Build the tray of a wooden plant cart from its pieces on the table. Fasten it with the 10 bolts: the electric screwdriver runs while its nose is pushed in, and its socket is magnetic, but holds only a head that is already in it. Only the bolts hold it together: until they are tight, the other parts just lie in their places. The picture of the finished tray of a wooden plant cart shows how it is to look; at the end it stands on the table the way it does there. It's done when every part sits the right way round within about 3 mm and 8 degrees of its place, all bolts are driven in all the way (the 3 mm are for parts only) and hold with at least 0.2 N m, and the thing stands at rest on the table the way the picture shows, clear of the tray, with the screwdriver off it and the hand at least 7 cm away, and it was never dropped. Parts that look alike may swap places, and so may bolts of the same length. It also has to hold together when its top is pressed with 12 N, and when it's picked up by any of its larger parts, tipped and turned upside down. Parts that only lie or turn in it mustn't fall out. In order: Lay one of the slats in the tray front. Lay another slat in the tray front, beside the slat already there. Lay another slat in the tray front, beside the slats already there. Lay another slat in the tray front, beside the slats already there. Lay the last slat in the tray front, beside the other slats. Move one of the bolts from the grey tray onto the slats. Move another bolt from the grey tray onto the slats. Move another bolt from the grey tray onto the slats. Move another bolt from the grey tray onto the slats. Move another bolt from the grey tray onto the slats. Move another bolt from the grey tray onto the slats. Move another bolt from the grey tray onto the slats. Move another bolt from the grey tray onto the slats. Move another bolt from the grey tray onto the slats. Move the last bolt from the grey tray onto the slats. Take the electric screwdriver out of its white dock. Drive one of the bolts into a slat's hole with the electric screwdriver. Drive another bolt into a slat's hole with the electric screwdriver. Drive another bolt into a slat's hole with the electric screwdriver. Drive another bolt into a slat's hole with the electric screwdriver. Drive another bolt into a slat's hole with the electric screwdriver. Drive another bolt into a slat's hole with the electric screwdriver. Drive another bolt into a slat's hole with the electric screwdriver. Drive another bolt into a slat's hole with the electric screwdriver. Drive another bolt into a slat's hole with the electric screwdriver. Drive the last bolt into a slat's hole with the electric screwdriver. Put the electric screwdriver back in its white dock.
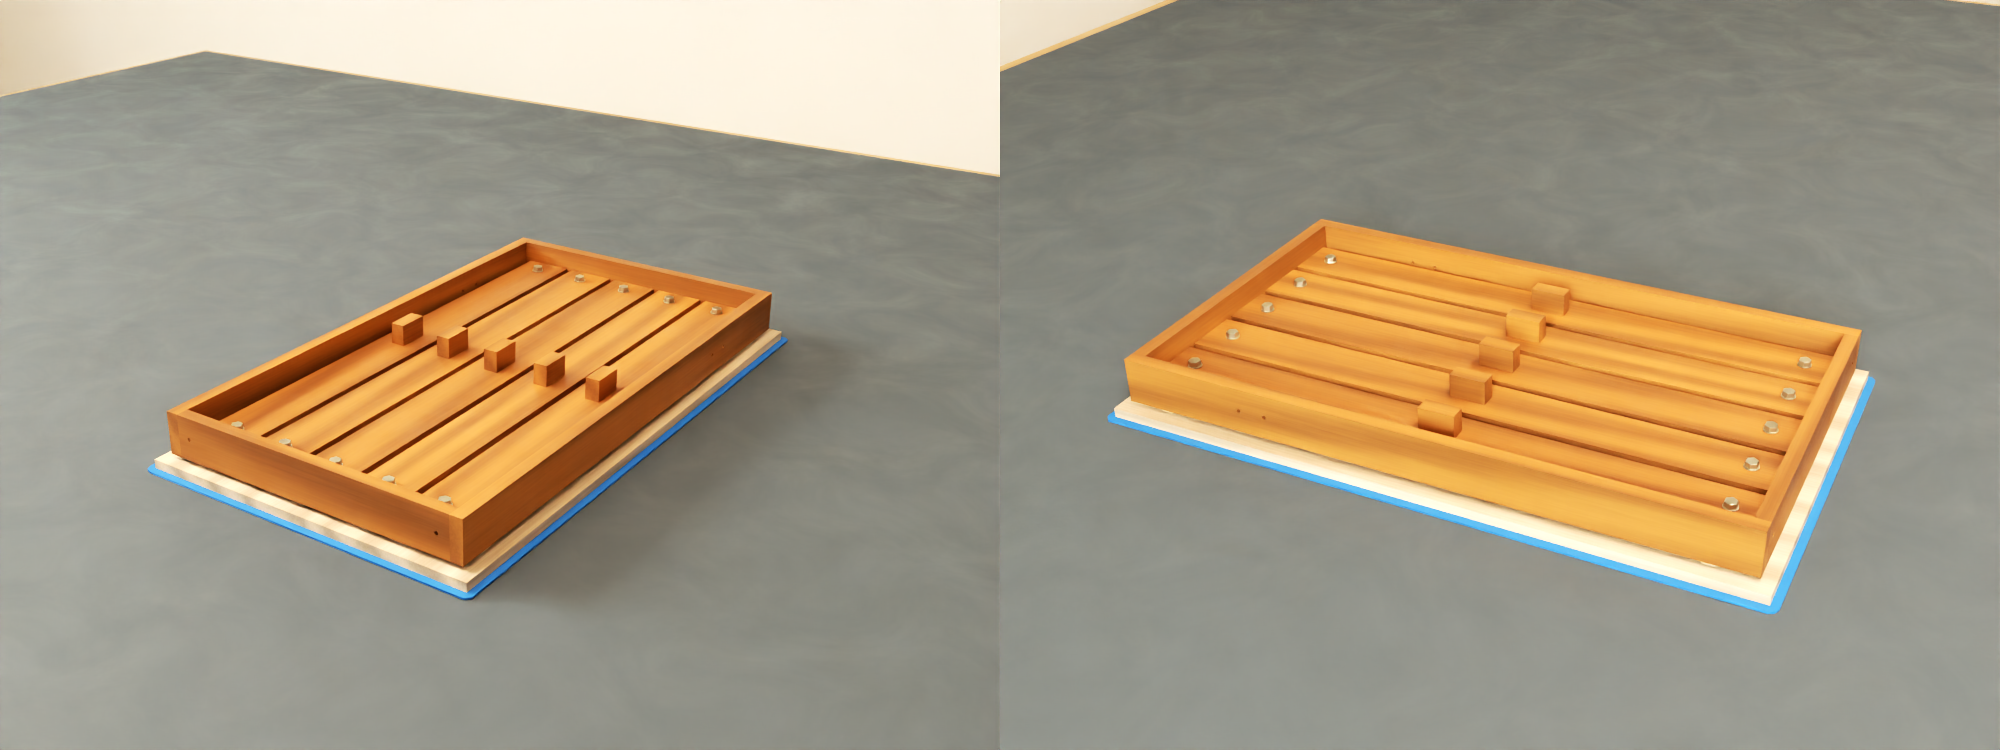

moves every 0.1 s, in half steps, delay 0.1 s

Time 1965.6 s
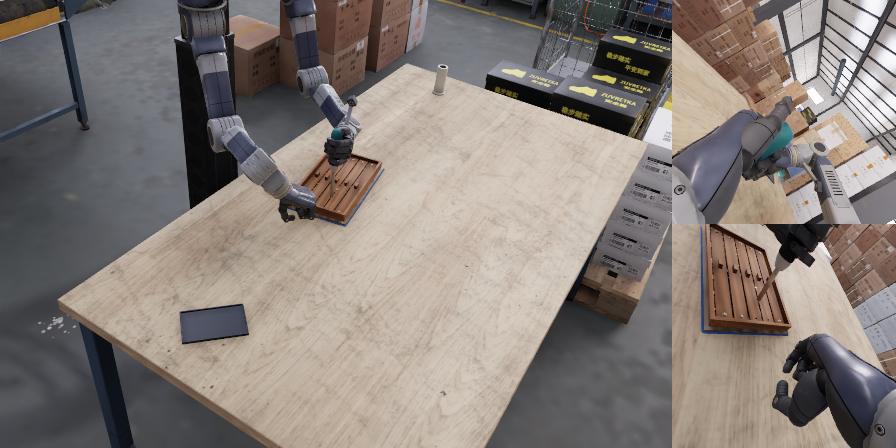C538 R490763582500600500588500547004t518533606i518561608m506544575r490540566l479539560e438731633 L503725617425475439436508576000t565404578i521461583m505470571r489472565l471453575e495740740

hold
hold
hold
hold
hold
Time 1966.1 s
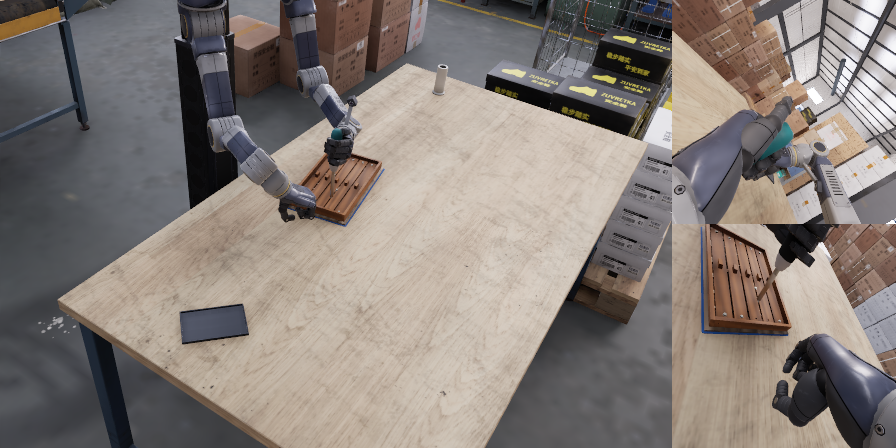C538 R490763582500600500588500547004t518533606i518561608m506544575r490540566l479539560e438731633 L503725617425475439436508576000t565404578i521461583m505470571r489472565l471453575e495740740

hold
hold
hold
hold
hold
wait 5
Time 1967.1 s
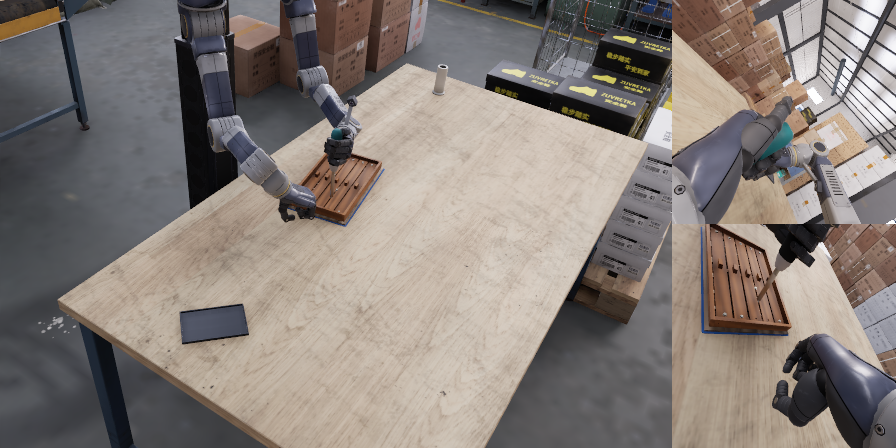C538 R490763582500600500588500547004t518533606i518561608m506544575r490540566l479539560e438731633 L503725617425475439436508576000t565404578i521461583m505470571r489472565l471453575e495740740

hold
hold
hold
hold
hold
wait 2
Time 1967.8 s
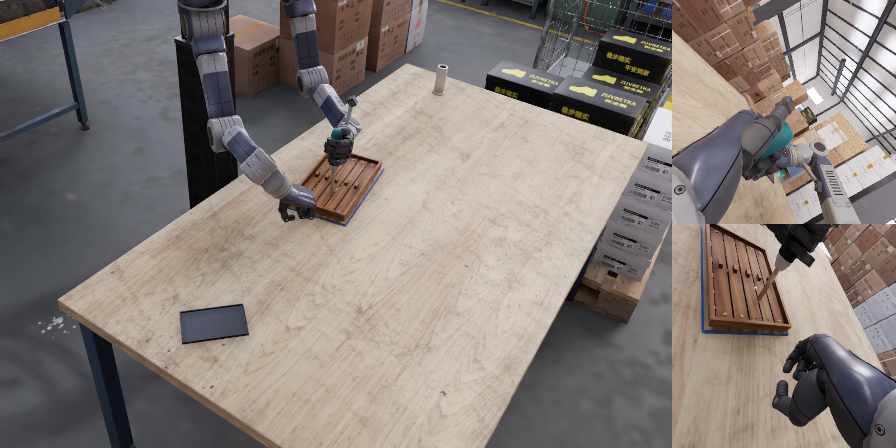C538 R490763582500600500588500547004t518533606i518561608m506544575r490540566l479539560e438731633 L503725617425475439436508576000t565404578i521461583m505470571r489472565l471453575e495740740

hold
hold
hold
hold
hold
hold
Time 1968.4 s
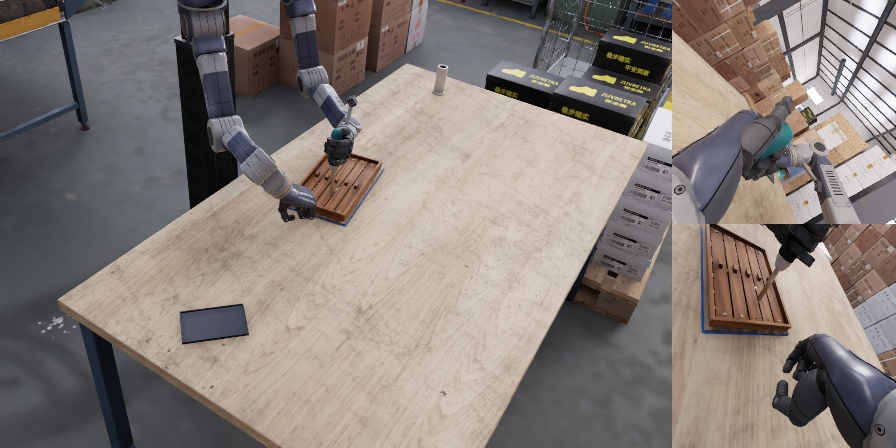C538 R490763582500600500588500547004t518533606i518561608m506544575r490540566l479539560e438731633 L503725617425475439436508576000t565404578i521461583m505470571r489472565l471453575e495740740

hold
hold
hold
hold
hold
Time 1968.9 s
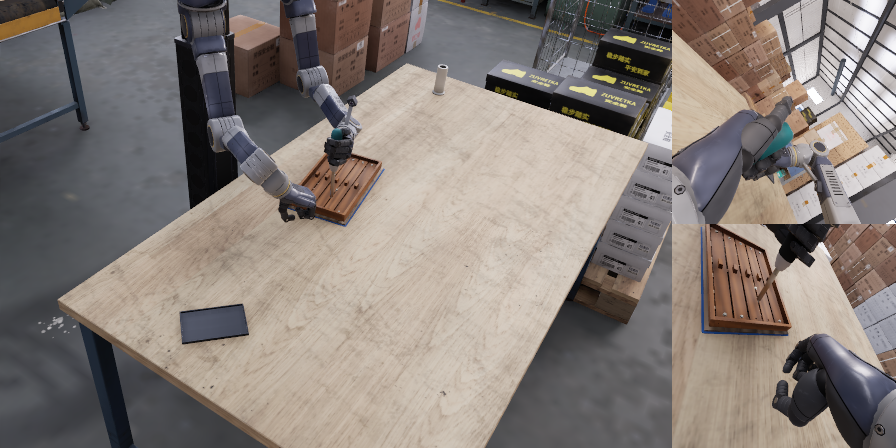C538 R490763582500600500588500547004t518533606i518561608m506544575r490540566l479539560e438731633 L503725617425475439436508576000t565404578i521461583m505470571r489472565l471453575e495740740

hold
hold
hold
hold
hold
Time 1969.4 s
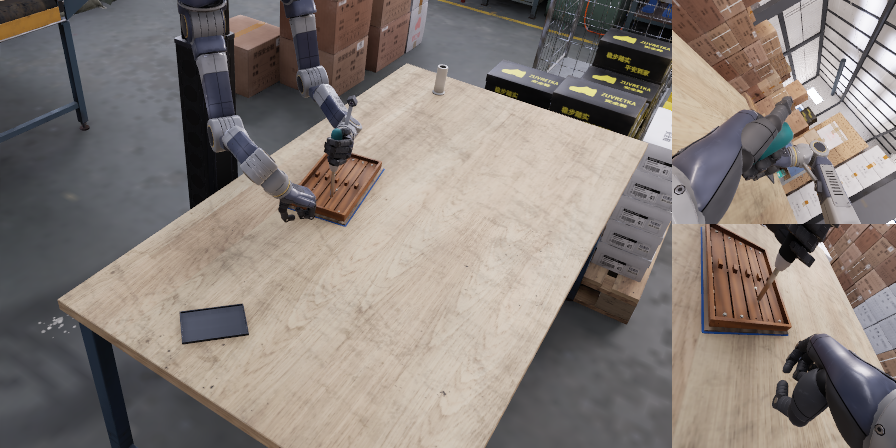C538 R490763582500600500588500547004t518533606i518561608m506544575r490540566l479539560e438731633 L503725617425475439436508576000t565404578i521461583m505470571r489472565l471453575e495740740

hold
hold
hold
hold
hold
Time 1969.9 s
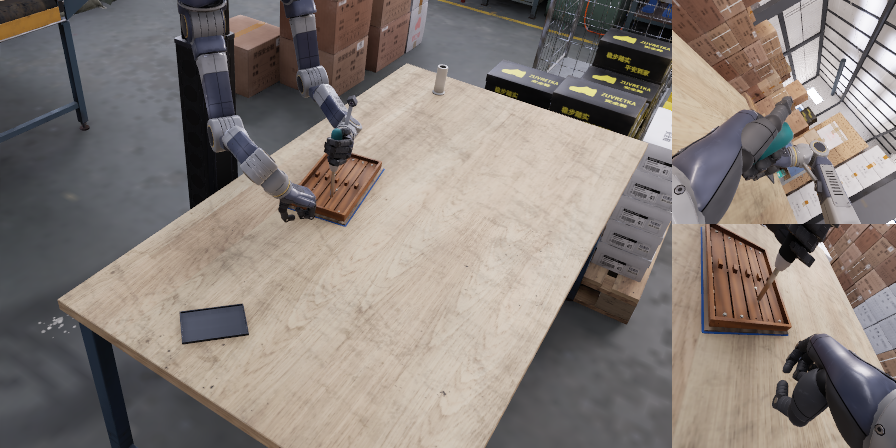C538 R490763582500600500588500547004t518533606i518561608m506544575r490540566l479539560e438731633 L503725617425475439436508576000t565404578i521461583m505470571r489472565l471453575e495740740

hold
hold
hold
hold
hold
hold
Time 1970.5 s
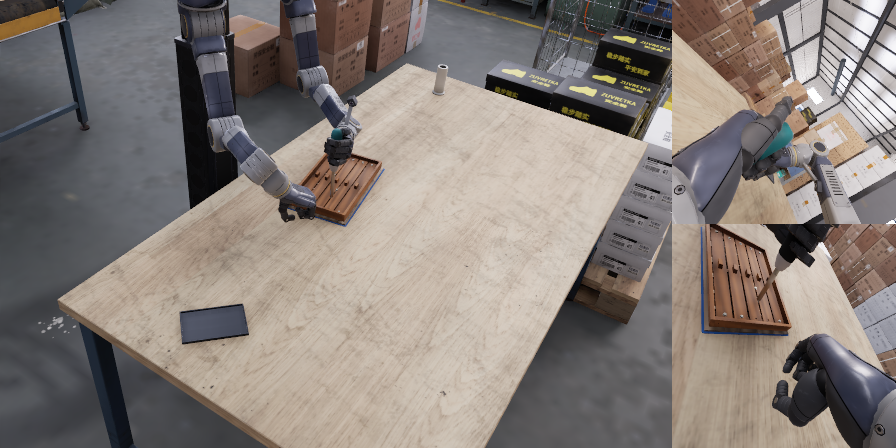C538 R490763582500600500588500547004t518533606i518561608m506544575r490540566l479539560e438731633 L503725617425475439436508576000t565404578i521461583m505470571r489472565l471453575e495740740

hold
hold
hold
hold
hold
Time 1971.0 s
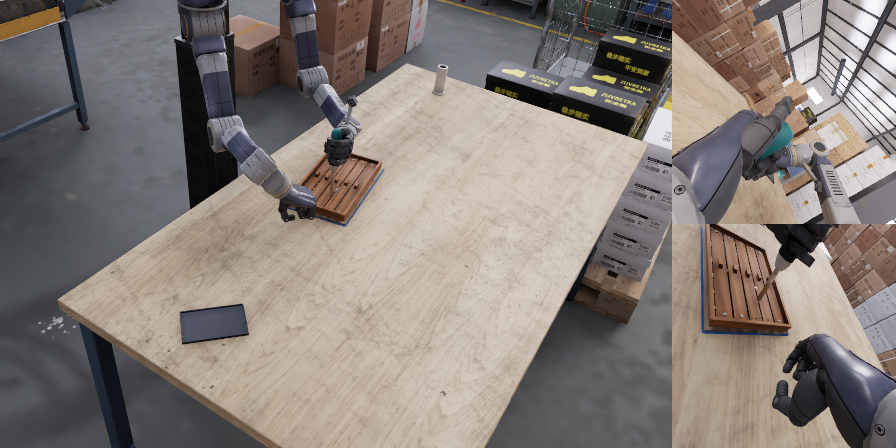C538 R490763582500600500588500547004t518533606i518561608m506544575r490540566l479539560e438731633 L503725617425475439436508576000t565404578i521461583m505470571r489472565l471453575e495740740

hold
L500500504
L500498504
L500494504
hold
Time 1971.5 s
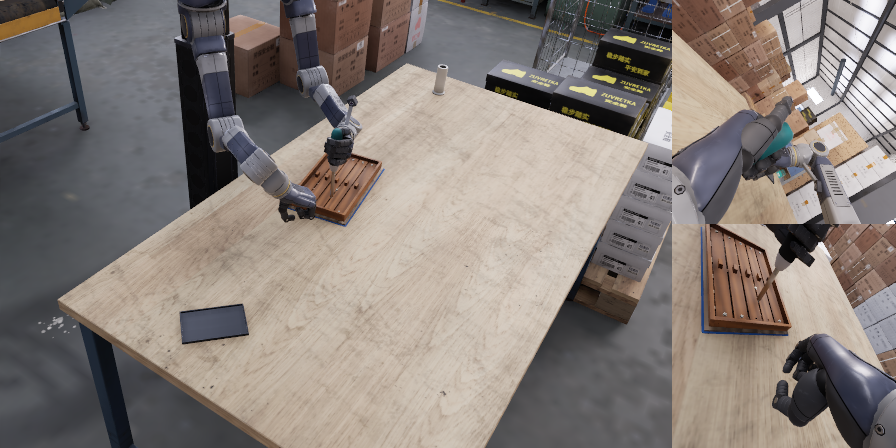C538 R490763582500600500588500547004t518533606i518561608m506544575r490540566l479539560e438731633 L503725617425475439436508576000t565404578i521461583m505470571r489472565l471453575e495740740

L499492503
hold
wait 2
Li501500494
hold
hold
